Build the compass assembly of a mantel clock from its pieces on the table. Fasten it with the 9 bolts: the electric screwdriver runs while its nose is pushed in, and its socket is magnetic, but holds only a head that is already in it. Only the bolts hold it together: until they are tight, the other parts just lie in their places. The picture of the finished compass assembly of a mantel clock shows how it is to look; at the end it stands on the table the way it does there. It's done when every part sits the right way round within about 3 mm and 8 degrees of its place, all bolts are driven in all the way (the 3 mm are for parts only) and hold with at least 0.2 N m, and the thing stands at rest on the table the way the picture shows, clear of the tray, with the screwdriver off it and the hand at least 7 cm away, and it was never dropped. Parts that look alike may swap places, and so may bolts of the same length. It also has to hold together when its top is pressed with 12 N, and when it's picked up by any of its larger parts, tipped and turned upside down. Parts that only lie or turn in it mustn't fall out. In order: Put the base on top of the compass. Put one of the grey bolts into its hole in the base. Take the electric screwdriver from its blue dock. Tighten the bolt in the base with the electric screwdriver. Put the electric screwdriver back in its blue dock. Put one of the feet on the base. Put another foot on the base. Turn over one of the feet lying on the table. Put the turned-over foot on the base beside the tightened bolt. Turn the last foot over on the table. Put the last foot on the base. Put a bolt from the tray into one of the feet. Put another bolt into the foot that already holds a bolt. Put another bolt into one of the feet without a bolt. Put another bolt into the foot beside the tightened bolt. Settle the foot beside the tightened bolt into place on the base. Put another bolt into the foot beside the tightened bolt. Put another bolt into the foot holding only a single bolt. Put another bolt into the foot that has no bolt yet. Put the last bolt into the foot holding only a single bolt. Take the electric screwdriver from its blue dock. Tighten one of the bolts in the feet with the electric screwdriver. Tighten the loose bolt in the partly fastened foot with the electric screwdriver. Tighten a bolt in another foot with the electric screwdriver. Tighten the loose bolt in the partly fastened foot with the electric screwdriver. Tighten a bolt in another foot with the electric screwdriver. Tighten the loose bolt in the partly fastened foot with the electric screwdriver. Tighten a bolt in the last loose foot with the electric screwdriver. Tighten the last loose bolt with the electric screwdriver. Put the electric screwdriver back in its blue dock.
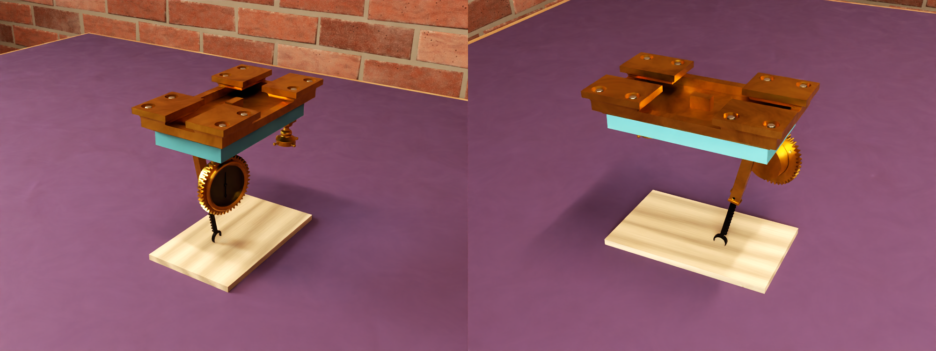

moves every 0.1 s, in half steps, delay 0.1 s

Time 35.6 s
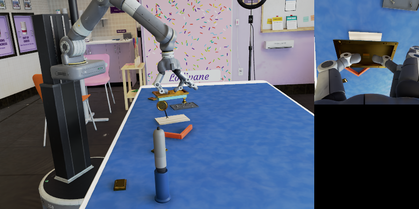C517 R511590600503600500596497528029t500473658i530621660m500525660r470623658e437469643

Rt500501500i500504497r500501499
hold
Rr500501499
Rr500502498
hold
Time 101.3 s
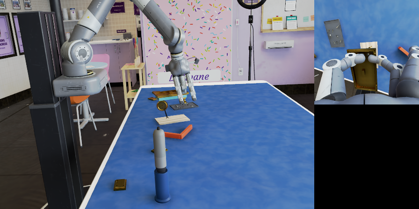C517 R526589600512597521513519403007t500484658i530618662m500514659r470619662e452456620

Rm500503503
hold
hold
hold
hold
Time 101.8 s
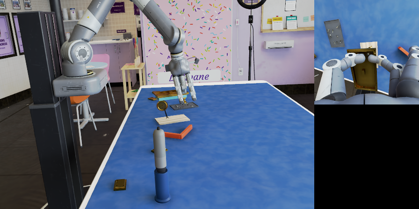C517 R526589600512597521513519403007t500484658i530618662m500514660r470619662e452455620

hold
hold
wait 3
Rm500504502
hold
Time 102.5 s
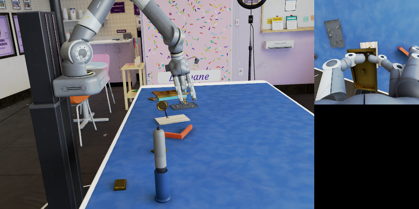C517 R526589600512597521513519403007t500484658i530618662m500514660r470619662e452455620

hold
hold
hold
hold
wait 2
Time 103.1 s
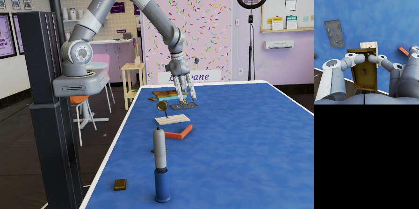C517 R526589600512597521513519403007t500484658i530618662m500514660r470619662e452455620

hold
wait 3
R500498500
R500490500
R500476500
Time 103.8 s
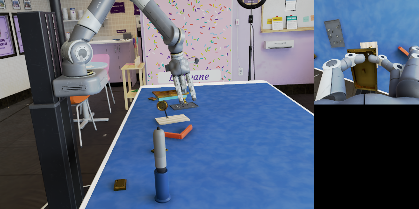C517 R526588600512597521513519403009t500484658i530618662m500516661r470619662e452455620

R502452501499500502500i500502498m500499499r500502498
R504434502494500504500i500504496m500498498r500503497
R503424504487500509500i500505496m500497498r500504496
R501422503481502513500i500505496m500498499r500504496
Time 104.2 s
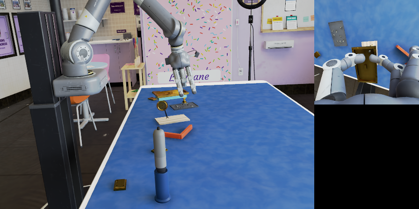C517 R526577600510598518512517402009t500484658i530620660m500516660r470621660e444451620

R502428501478502514500m500499500
R502440501480502515500e485508533
R502458501484500510500r500501499
R502478501490500507500
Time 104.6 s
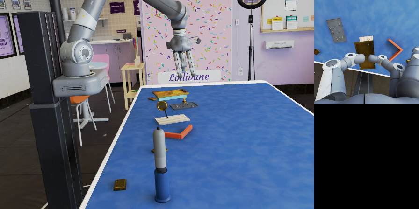C517 R526562600502600503510503401008t500484658i530624657m500515660r470624657e439451625

R498490499
hold
R500500500
hold
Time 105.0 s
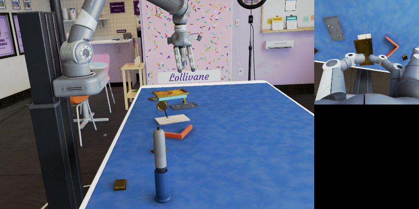C517 R526560600500600500509500400008t500484658i530624657m500515660r470624657e439451626

hold
R500500496 B500500492
R501500478500504500500 B500500476
R502500453500508500500 B500500459
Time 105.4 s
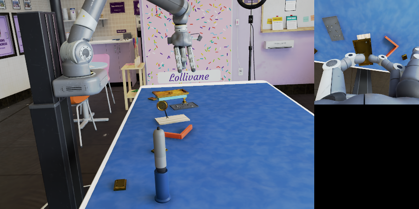C517 R526560594499600500505500400008t500484658i530624657m500515660r470624657e441452624

R500500438502512501500 B500500447
R496500443502512501500 B500500442
R495500463500508500500 B500500444
R497500492 B500500455
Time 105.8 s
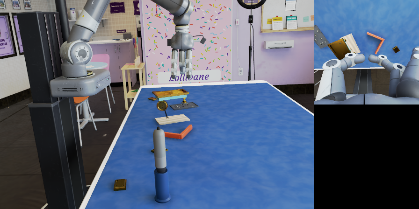C517 R523560560499600501481501402008t500484658i530624657m500515660r470624657e449452611

R505500522498496499500 B500500472
R510500549498490499500 B500500489
R513500561498486499500
R511498552500488500500
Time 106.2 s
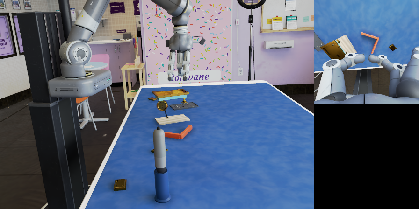C517 R523560561500600501482501402008t500484658i530624657m500515660r470624657e447451610

R506498529
R503500512500498500500
hold
hold
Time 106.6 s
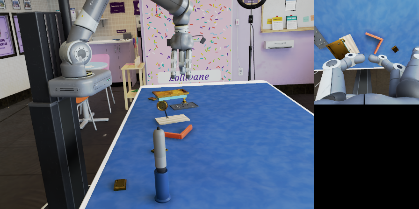C517 R524560566500600500485500401008t500484658i530624657m500515660r470624657e446451612

hold
hold
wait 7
R500496500
R501480498
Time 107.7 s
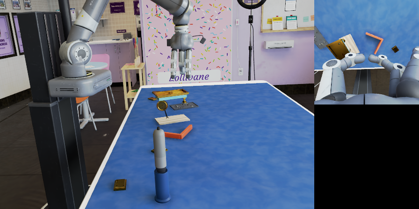C517 R524560566500600501485500401008t500484658i530624657m500515660r470624657e446451612

R500466491500496500500t500497500m500503500
R490466464500480500500
R482476434500466500500t500495500m500505500
R478492410500454500500t500494500m500505500
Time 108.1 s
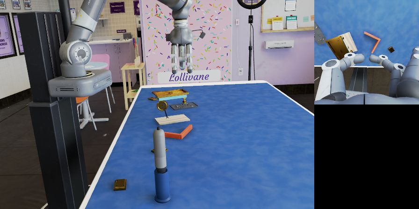C517 R522553558500600500499500400013t500481658i530624657m500518660r470624657e444448606

R479502399500444500500
R478506397500442500500t500493500m500507500
R475506398500442500500t500496500m500503500
R476504396500442500500t500492500m500508500
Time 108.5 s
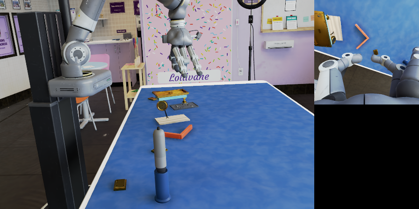C517 R517554536500600501542501409026t500475658i530624657m500524660r470624657e447447593

R478504392498442499500t500496500m500503500
R479504393498442499500t500490502m500509500e526514450
R480504396500442500500t500497500m500503500
R483504395500442500500t500491503m500508503
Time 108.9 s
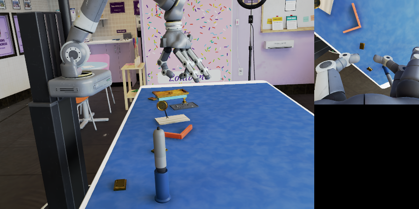C517 R513555512500600501577501437040t500467658i530624657m500531660r470624657e452450581

R480504391498442499500t500498499m500502500
R478506390498442499500t500493504m500507504
R479508395498444499500t500495504m500505504
R480508396498444499500
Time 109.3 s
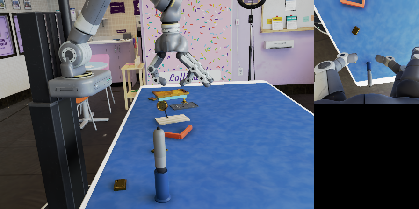C517 R508557488499600500597501477051t500462661i530624657m500537664r470624657e456456565

R479508393498442499500
R478506392498442499500
R476506391498442499500
R477504390499442497500e501546419
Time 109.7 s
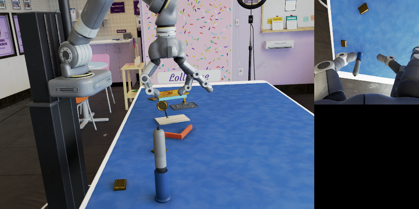C517 R504558464499600500598501522055t500460663i530624657m500539666r470624657e457463547

R479504389499442497500
R483506390498442499500
R481506394498442499500
R480508400498446499500
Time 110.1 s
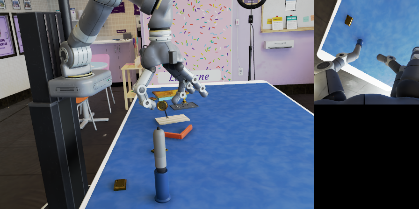C517 R499559440500600500578500562055t500460663i530624657m500539666r470624657e456477527

R483508415498452499500
R492504452498472499500
hold
hold
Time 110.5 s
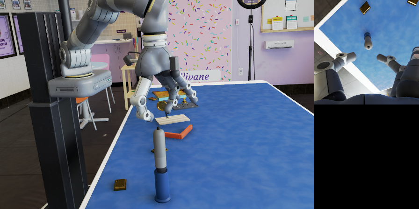C517 R497560428500600500562500578055t500460663i530624657m500539666r470624657e453488517

hold
hold
R500500500t500495504i500497503m500506505
Rt500479513i500486511m500521512
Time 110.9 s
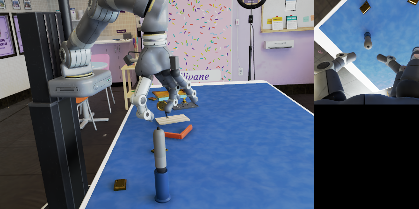C517 R497560428500600499562500578057t500459664i530624658m500540667r470624657e453487517

Rt500461514i500475516m500535513
Rt500457509i500475516m500542508
Ri500478511m500528502
hold
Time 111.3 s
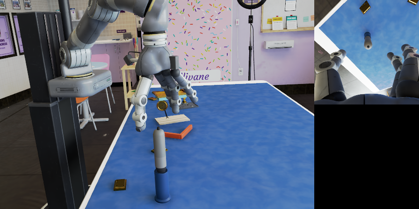C517 R497560428500600499562501578145t500416678i530598675m500584680r470624657e453487517

Rt500493499i500493503m500506499
Rt500494498
Rt500496498
Rt500498499
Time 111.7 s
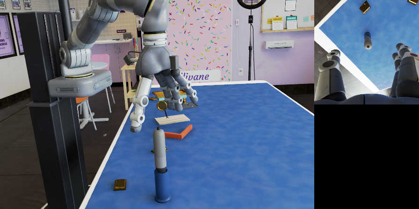C517 R497560428500600499563501578152t500408676i530591678m500590678r470624657e453487517

hold
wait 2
R500504500t500502501i500499501
R500512500t500507503i500494502m500495502r500498502
R502522501t500514505i500489504m500489504r500495504
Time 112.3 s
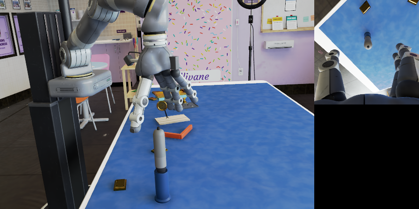C517 R497561428500600499563500578152t500409677i530590679m500590679r470624657e454488517

R503532504t500522507i500482505m500482505r500493506
R503536504t500518505i500487504m500486504r500492506
R501536503t500517504i500487503m500487503r500492506
R502536501t500507500i500495500m500496500r500492506
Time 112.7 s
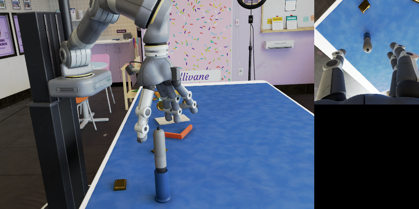C517 R498569429500600499563501578120t500429683i530573684m500573684r470616664e454488517

R501536503502500501500t500509500i500494500m500494500r500492505
R501536503t500502499i500499499m500499499r500492505
R500540500t500508498i500493499m500493499r500492505
R500542500t500504497i500496498m500496498r500492505
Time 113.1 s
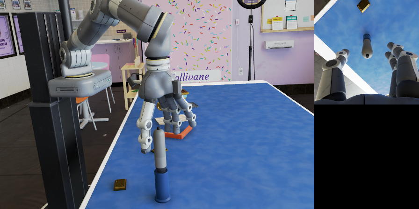C517 R498577429500600500562500578108t500436683i530567683m500567683r470606670e455491516

R500542500t500510497i500491498m500491498r500492504
R498540499t500506497i500495498m500495498r500491504
R499540497t500512497i500489498m500489498r500491504
R498538499t500508497i500492498m500492498
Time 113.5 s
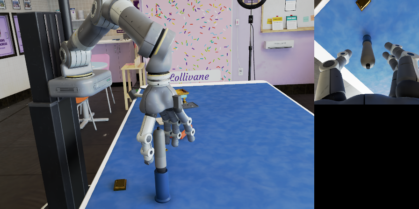C517 R498587429500600500563500578088t500446679i530557681m500557681r470596675e456495515

R500530500t500514496i500487497m500487497r500496502
R499516502t500517495i500484497m500484497r500499501
Rt500524494i500478496m500478496
R500500500t500524494i500477496m500477496r500501500
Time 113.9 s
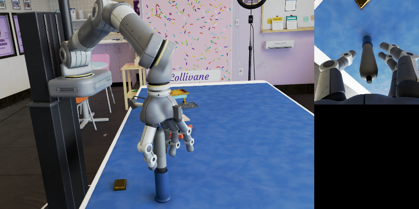C517 R497591429500600500563500578052t500463675i530539677m500539678r470593677e456496514

Rt500519495i500481496m500481496
Rt500511498i500488498m500489498r500498501
Rt500488504i500507503m500507503r500521488
Rt500490505i500503504m500506503r500531480
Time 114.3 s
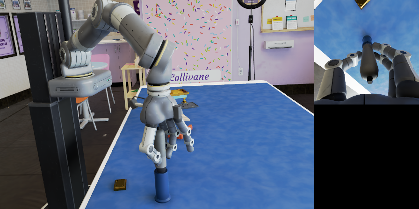C517 R498591429500600500563500578026t500477672i530523675m500527676r470596676e456496514

Ri500502503
hold
Ri500496500
Ri500496500
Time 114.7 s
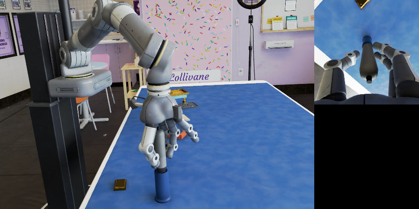C517 R498591429500600500563500578040t500468676i530524678m500531678r470624657e456496514

Ri500496500
Ri500496500
Ri500496500
Ri500496500
Ri500496500
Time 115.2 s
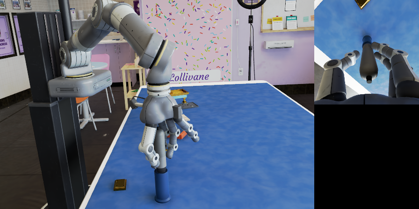C517 R498591429500600500563500578040t500468676i530520678m500531678r470624657e456496514

Ri500495500
Rt500508498i500496499m500495499r500499501
Rt500517495i500490496m500488497r500493506
Rt500524491i500484492m500481494
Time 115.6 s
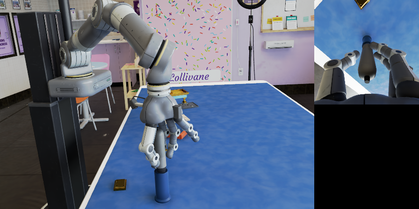C517 R498591429500600500563500578035t500471676i530517678m500529678r470624657e456496514

R500498500i500485493r500492506
R500496500t500519493i500483494m500485496r500492506e506500505
Rr500492506
Rr500492505
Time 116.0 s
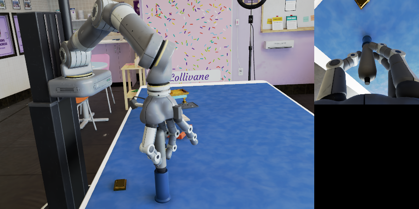C517 R498591429500600500563500578022t500478674i530514677m500524677r470613666e457496515

Rt500517493i500483493m500485495r500492505
Rr500492505
R500488500r500492505
R501478498r500492505
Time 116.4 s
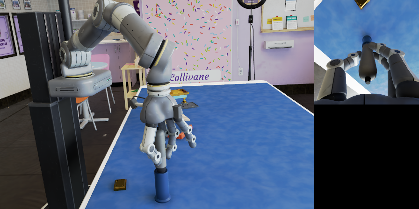C517 R498591429500600500563500578022t500478674i530513677m500524677r470605671e457496515

R501464498r500494503
R501454498
R500436500t500517493r500498501
R498422504500500500500r500497501
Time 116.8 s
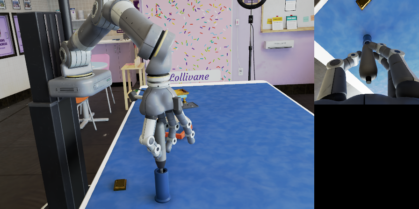C517 R498581428500600500563500578022t500478674i530513677m500524677r470598675e456493516

R498410504
R501412507500500500500
R508434530m500484494
R515460562
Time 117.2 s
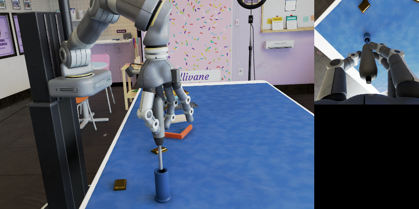C517 R498564430501600499563500578022t500478674i530513677m500524677r470595676e454485520

R516478589
R516486602
R518490603e503434579
R522490603
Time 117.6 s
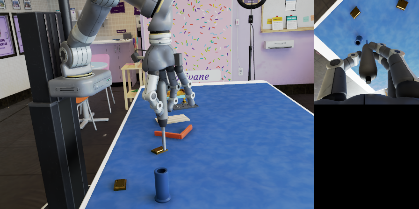C517 R502560449501600499563500578022t500478674i530513677m500524677r470595676e454468536

R525488602
R525486598
R525484598
R527486599
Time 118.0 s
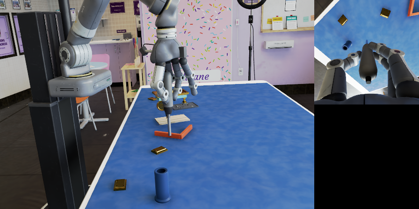C517 R507558471501600499563501578022t500478674i530513677m500524677r470595676e452458551

R523488601
R519488606
R519488606
R521490605
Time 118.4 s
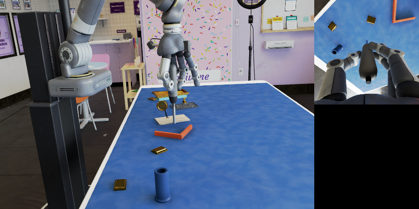C517 R512556494500600499563501578022t500478674i530513677m500524677r470595676e447450563

R523490601504500502500t500517494
R524488600e487486542
R521486601
R520484604
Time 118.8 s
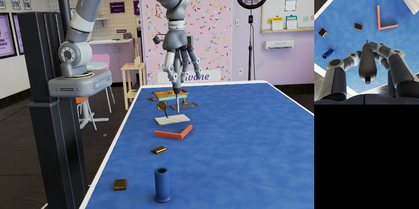C517 R517554517500600500563500578022t500478674i530513677m500523677r470595676e443447573

R518484603
R519488602
R520490600
R520488598
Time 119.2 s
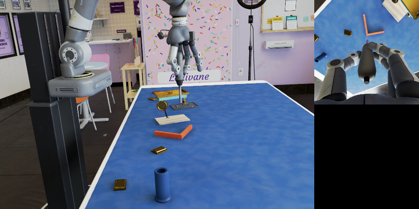C517 R522551543500600500563500578022t500478674i530513677m500523677r470595676e439444579

R519490597
R517490596
R519490602
R519492606
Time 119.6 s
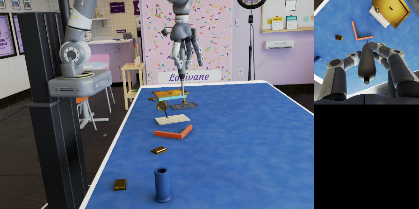C517 R525549562500600500563500578022t500478674i530513677m500523677r470595676e437443584

R523492606504500502500i500485493
R527492603
R525492598
R518494593
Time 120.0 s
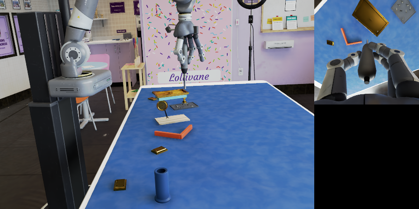C517 R530548585499600501563500578022t500478674i530513677m500523677r470595676e440444589

R511504561e510504522
R503518526
R500514504
hold
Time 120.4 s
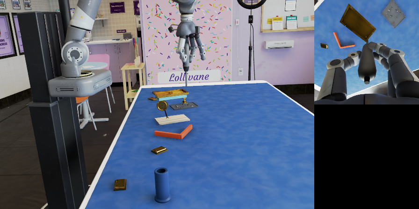C517 R532550596499600501563500578022t500478674i530513677m500523677r470595676e442445593

hold
R500498500
hold
hold
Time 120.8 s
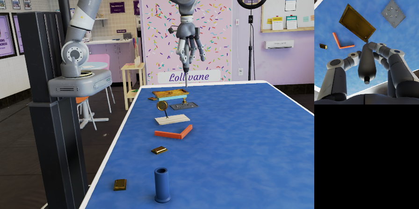C517 R532550596499600501563500578022t500478674i530513677m500523677r470595676e442445593

hold
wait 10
R497500501
R496504500
R493506501
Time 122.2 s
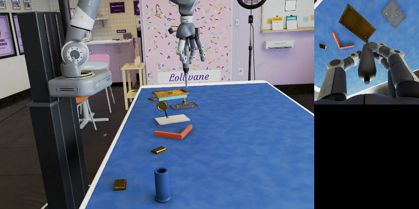C517 R532551596499600501563500578022t500478674i530513677m500523677r470595676e442445593

R491506500
R492506498499500502500
R494506499
R494508499
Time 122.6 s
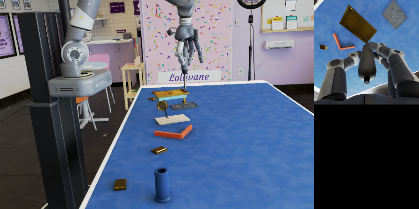C517 R531553596498600501563500578022t500478674i530513677m500523677r470595676e441445593

R493506501
R495506502499500502500m500484494
R499506502
R500508500
